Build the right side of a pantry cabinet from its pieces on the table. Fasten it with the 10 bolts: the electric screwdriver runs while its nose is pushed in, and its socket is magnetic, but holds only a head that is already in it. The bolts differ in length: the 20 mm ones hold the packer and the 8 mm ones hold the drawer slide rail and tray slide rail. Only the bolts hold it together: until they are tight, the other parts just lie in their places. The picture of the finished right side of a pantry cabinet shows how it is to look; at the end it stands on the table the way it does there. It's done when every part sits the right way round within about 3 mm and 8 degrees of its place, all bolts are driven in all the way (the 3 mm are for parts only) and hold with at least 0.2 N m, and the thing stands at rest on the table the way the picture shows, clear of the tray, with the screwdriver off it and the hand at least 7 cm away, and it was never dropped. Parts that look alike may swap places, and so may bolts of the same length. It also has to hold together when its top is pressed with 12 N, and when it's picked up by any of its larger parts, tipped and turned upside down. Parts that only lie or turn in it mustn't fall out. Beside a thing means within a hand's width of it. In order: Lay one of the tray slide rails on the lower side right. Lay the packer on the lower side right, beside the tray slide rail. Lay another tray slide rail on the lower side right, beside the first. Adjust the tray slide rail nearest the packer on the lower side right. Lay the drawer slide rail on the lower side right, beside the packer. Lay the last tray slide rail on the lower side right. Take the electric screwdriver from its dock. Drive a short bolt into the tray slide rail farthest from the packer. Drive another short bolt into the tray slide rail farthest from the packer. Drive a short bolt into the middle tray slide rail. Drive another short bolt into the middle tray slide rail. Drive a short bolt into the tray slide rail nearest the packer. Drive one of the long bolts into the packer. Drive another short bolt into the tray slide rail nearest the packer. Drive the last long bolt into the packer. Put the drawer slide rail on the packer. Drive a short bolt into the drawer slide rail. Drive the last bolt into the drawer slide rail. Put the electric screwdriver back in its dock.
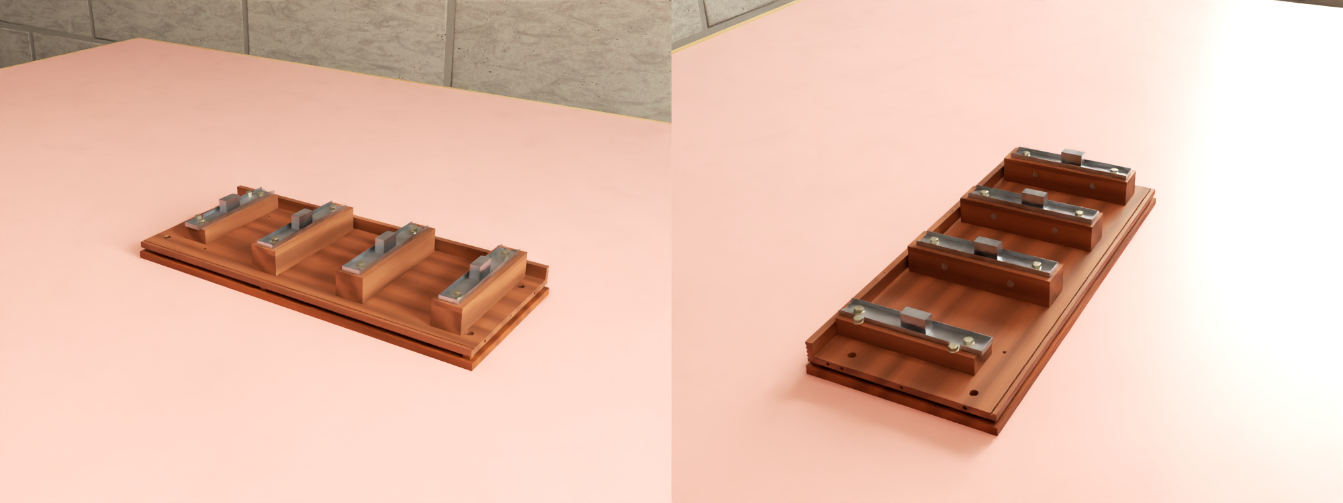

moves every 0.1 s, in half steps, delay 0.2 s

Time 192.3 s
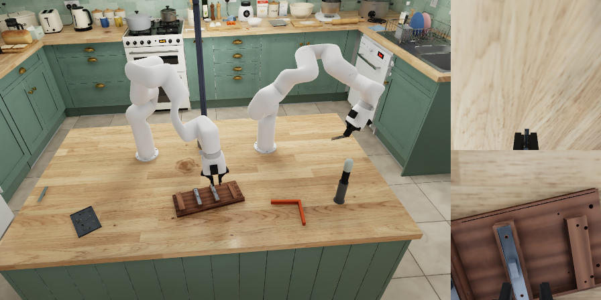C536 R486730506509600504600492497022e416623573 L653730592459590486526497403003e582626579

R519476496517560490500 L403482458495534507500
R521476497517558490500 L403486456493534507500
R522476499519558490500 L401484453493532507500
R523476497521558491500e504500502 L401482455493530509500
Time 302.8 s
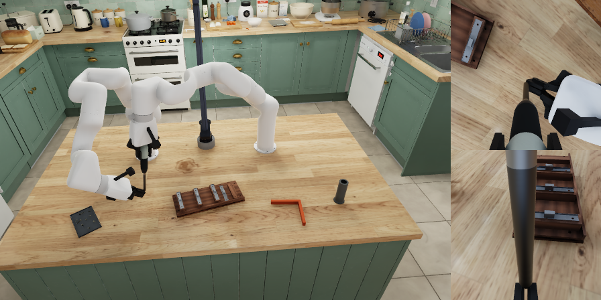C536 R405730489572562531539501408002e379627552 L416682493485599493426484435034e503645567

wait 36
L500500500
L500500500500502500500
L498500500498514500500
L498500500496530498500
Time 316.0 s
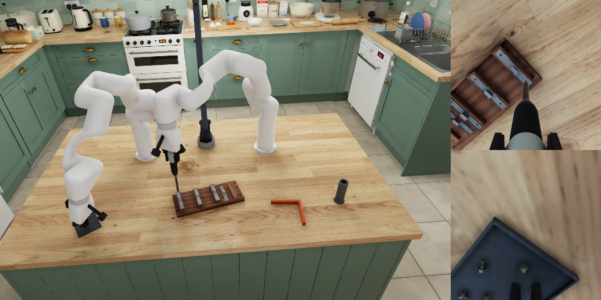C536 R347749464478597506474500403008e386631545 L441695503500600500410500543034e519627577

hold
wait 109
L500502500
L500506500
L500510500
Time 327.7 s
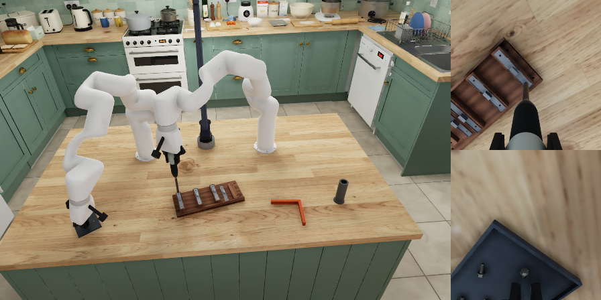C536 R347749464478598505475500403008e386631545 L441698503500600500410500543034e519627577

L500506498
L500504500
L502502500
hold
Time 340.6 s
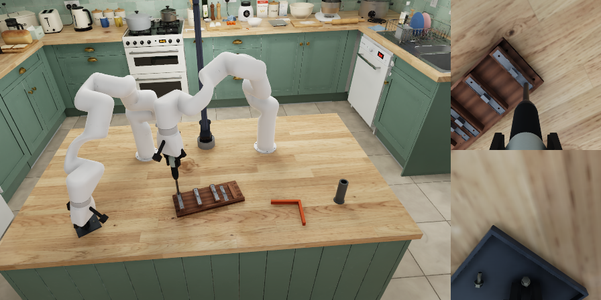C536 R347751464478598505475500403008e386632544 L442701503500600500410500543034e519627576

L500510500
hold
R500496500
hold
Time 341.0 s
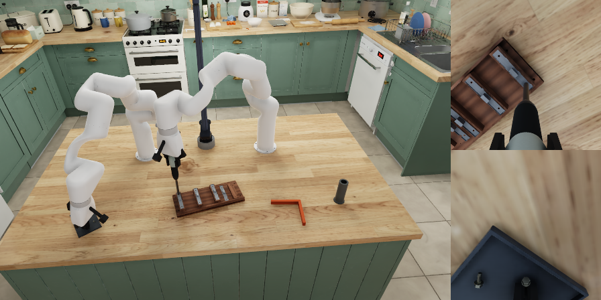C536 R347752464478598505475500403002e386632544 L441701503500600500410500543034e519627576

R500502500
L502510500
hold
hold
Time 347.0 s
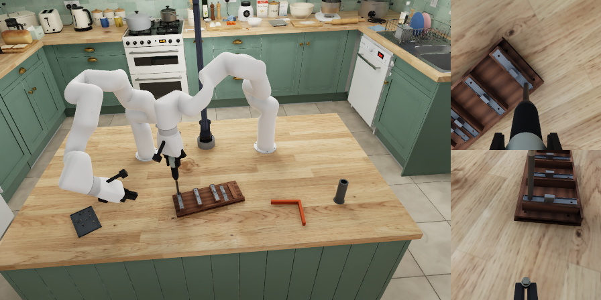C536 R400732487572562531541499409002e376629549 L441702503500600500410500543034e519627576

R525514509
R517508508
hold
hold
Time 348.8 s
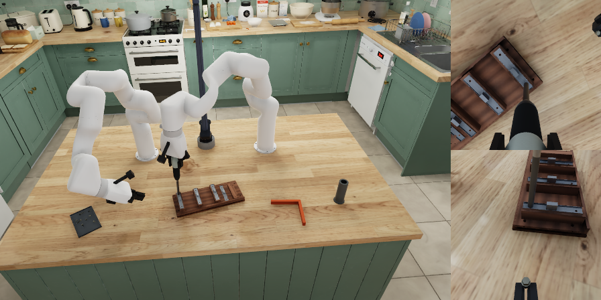C536 R404735489572562531540499409002e377628549 L445701501492600504408492539034e522625576

L547516478511498524500
L543516481509500523500
L536516484510500519500
L526510487508500515500
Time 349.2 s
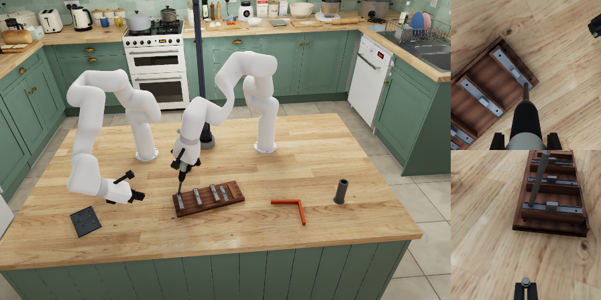C536 R404735489572562531540499409002e377628549 L455703496471595514413468537034e531623576

L515500494505500509500
L506482499
L498458500
L488430497496502498500
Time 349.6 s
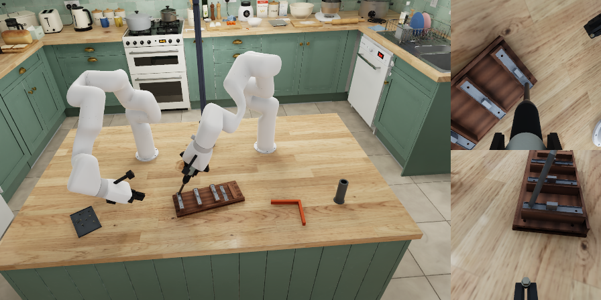C536 R404735489572562531540499409002e377628549 L460705494461590518417457535034e533622575

L478418495493504495500
L456414501487508492500
L437422502483508488500
L419434504481510488500
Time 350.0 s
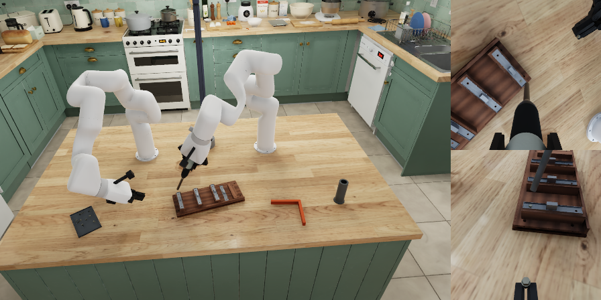C536 R404735489572562531540499409002e377628549 L457692494464592516416461538034e533622576

L411446501481510488500
L403456502481510488500
L399462503482508486500
L399474503482508486500
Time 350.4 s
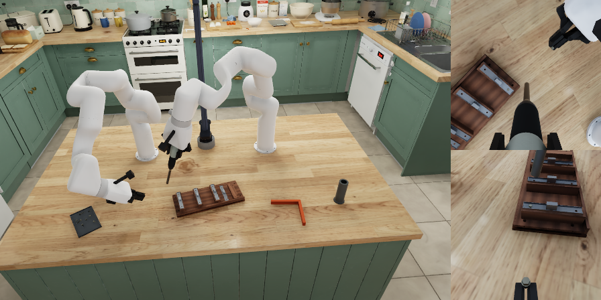C536 R404735489572562531540499409002e377628549 L441680494474596506416474548034e524627573

L405488502483508488500
L421504500485508492500
L448520498490504497500
L474526495494502499500
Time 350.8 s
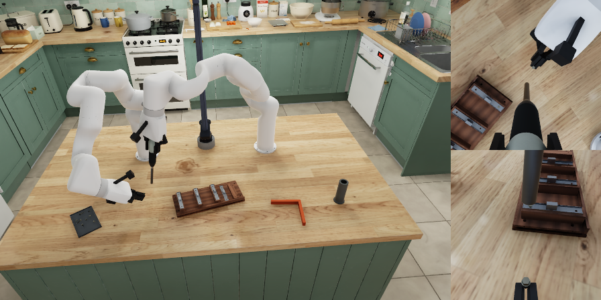C536 R404735489572562531540499409002e377628549 L421676495484599496417488555034e508640566

R500500500 L490526497
hold
L500502500
hold
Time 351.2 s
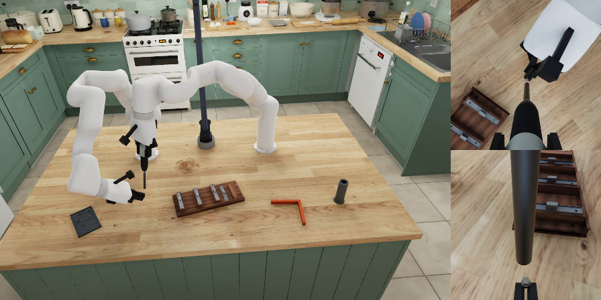C536 R404735489572562531540499409002e377628549 L416681495485599493418492556034e506642566

hold
hold
hold
hold
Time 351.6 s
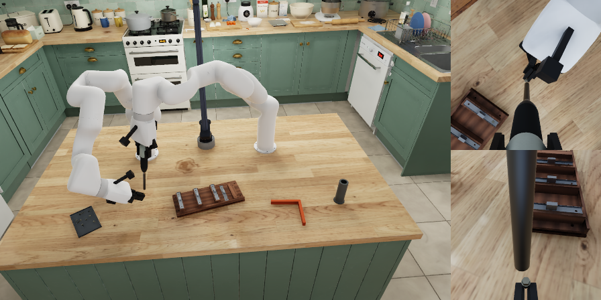C536 R404735489572562531540499409002e377628549 L416682495485599493418492556034e506642566

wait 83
R500498502
R501494504
R501490506
R501488504
R502488502
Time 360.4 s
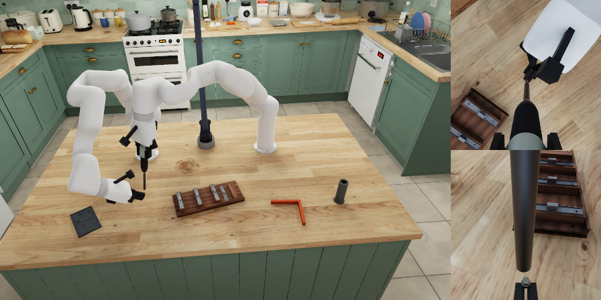C536 R404734489572562531540499409002e377628550 L416682495485599493418492556034e506642566

R502488500
R502488500
R500488500
R500490500
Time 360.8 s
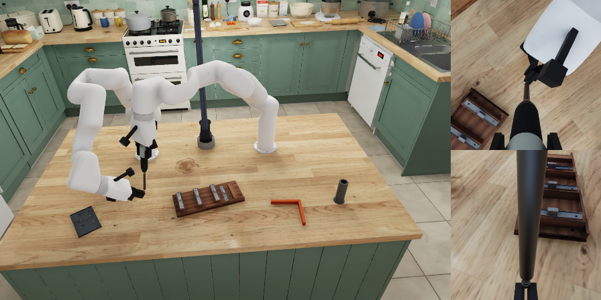C536 R404732490572562531540498409002e377627552 L416682495485599493418492556034e506642566

hold
R500498500
R500498500
R500496500
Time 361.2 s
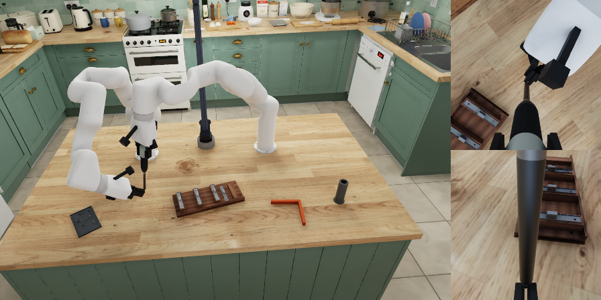C536 R404730490572562531540499409002e378626553 L416682495485599493418492556034e506642566

R500496500
R502496500
R502496500
R500498500 L500498500
hold
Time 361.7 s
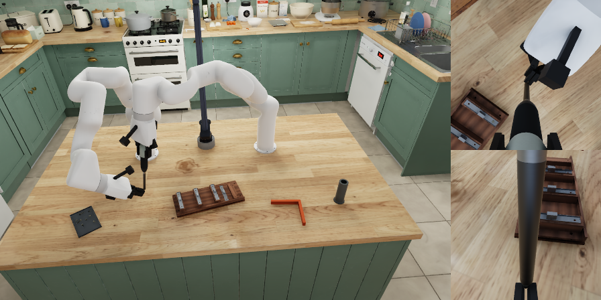C536 R405729490572562531540499408002e378626553 L416681495485599493418492556034e506642566

hold
hold
R500500500
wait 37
L498498500502492500500
L498498500504476502500
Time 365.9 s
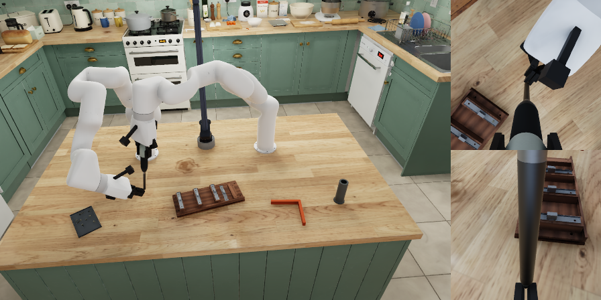C536 R404729490572562531540499409002e378626553 L416681495485599493418492556034e506642566

L498500500506464503500
L500498500506460503500
L502500500506462503500
L502500500506462503500
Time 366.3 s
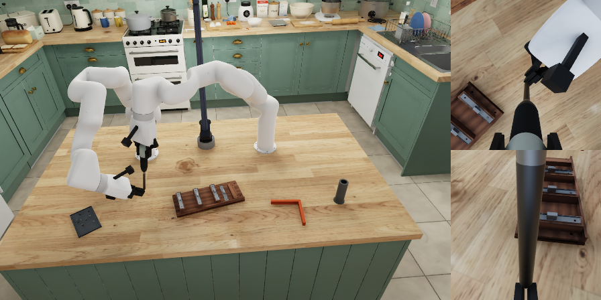C536 R404729490572562531540499409002e378626553 L416681494485599493409489540034e505643566

L500498500506460503500
R500500500 L500498500506460501500
L500498498506460503500
L500498498506460503500
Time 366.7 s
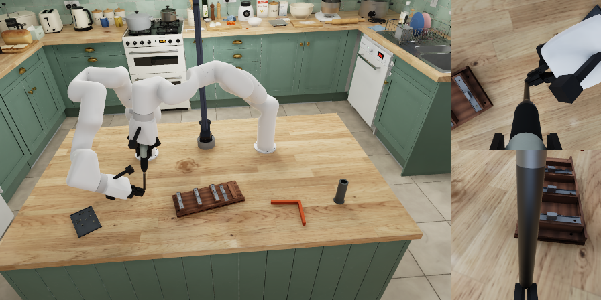C536 R405729490572562531540499409002e378626553 L416681494485599493402486513034e505643567

L500498500506460503500
L500498500506460501500
L500498500506460503500
L500498500506460503500
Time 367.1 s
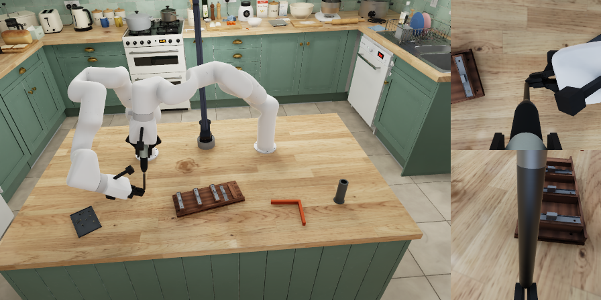C536 R405729490572562531540499409002e378626553 L416681494485599493403484484034e504643566

L500498500506460503500
L500498500506460501500
L500498500506460503500
L500498500506460503500
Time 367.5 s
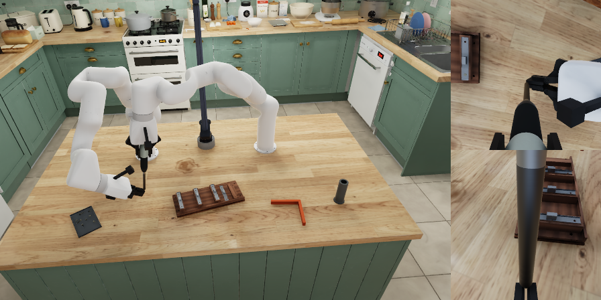C536 R405729490572562531540499409002e378626553 L416681494485599494412484456034e504644566

hold
L500498500498508498500
L502500500496524498500
hold
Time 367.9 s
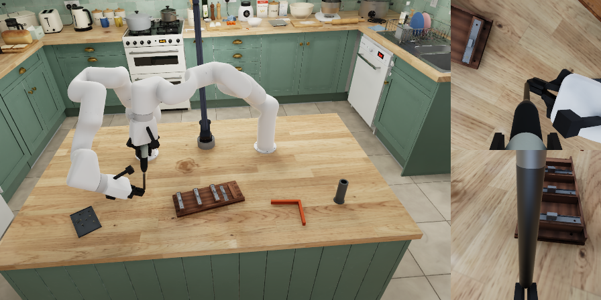C536 R405729490572562531540499409002e378626553 L416681494485599494423484438034e503644566

hold
hold
hold
hold
hold
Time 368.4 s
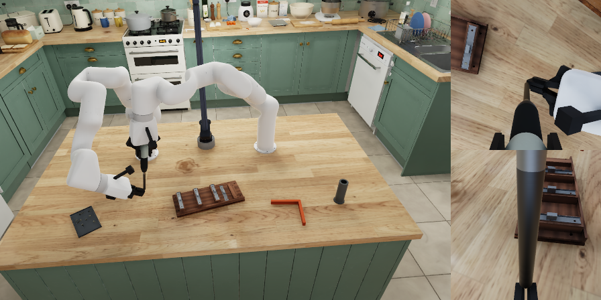C536 R405729490572562531540499409002e378626553 L416682494485599494417484447034e504644567

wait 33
R500502500500500500503
hold
hold
hold
hold
hold
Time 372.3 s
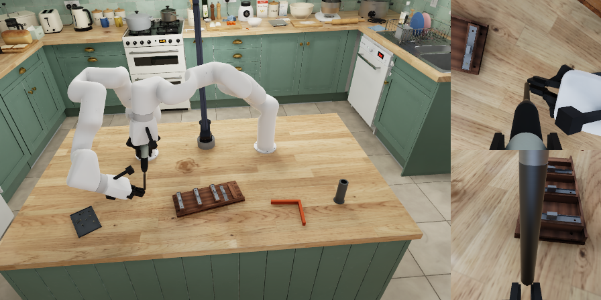C536 R405730490572562531540499408008e378626553 L416682494485599494417484447034e504644566

R500498500
R490500497 L502484500
R479500491 L504466499
R469502486506504503500 L517460494500500498500
R471500486509508507500 L535472490502500496500
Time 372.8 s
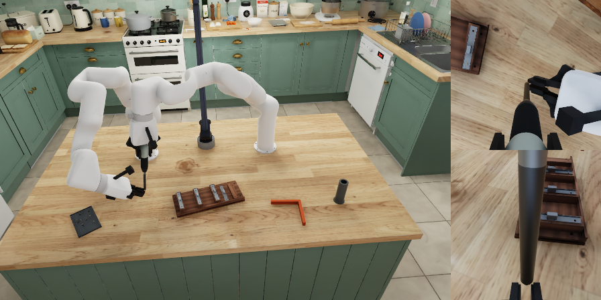C536 R403730489572562531541499409008e377627552 L416680494485599494417484447034e503646565

R471502488517516512500 L563502480505500491500
R469502488522524519500 L586520470506500487500
R471502488529532524500 L597538466506500485500
R473500487535538529500 L597546468506500485500
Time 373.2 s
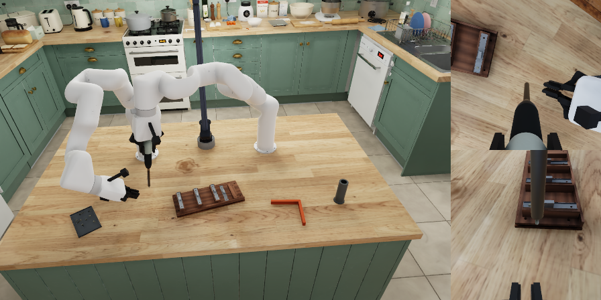C536 R397730487571564530533509406008e376628551 L425677491489599496416489446034e507643565

R471500486536542531500 L584554472506500487500
R471502488536544531500 L567562478503500490500
R471500488534544531500 L542558487503500494500
R471500488535546529500 L519542494
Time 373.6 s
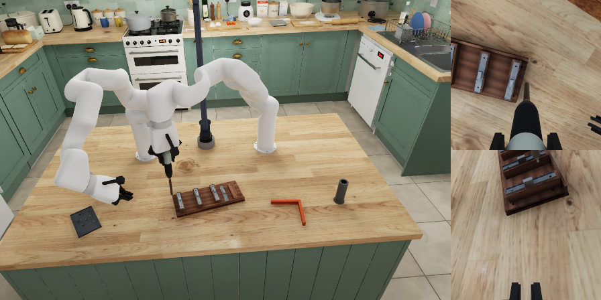C536 R392730484566570528502536407008e377627551 L444687485499600500416499446034e513636566

R469500486533548528500 L502520500
R469502486533548528500
R471500486531548528500
R469502488531550528500
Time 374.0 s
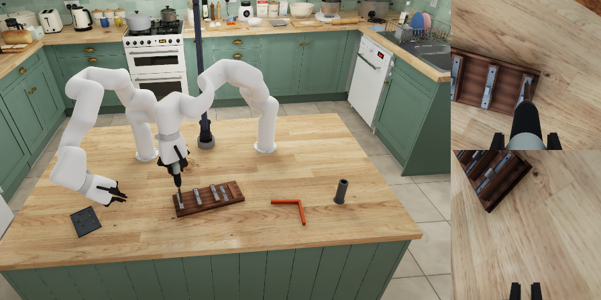C536 R385730481560576525464553424008e378627552 L448696484501600501416501446034e514635567

R469502488529550528500
R469502488527552528500
R471500488527552528500
R469500488525554525500
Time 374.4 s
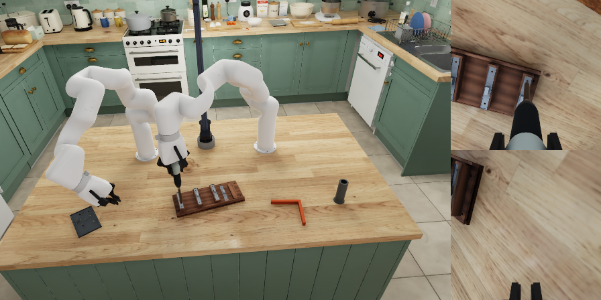C536 R379731479553582522431557454008e380626552 L447695484501600501416501446034e514635567

R473500487523554525500
R471500488523556525500
R473500489521554523500
R471502486521556523500
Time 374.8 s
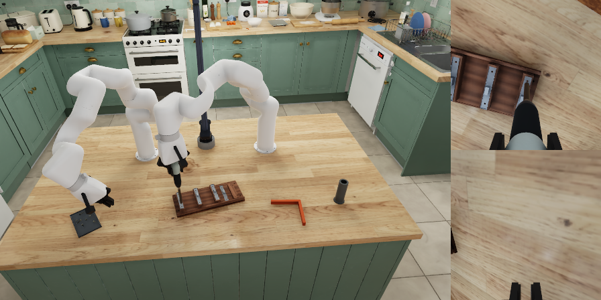C536 R373731476545587519412547495008e381626552 L447695484501600501416501446034e514635567

R471500486519558523500
R471502486519558523500
R469502488517558522500
R475504489515556522500
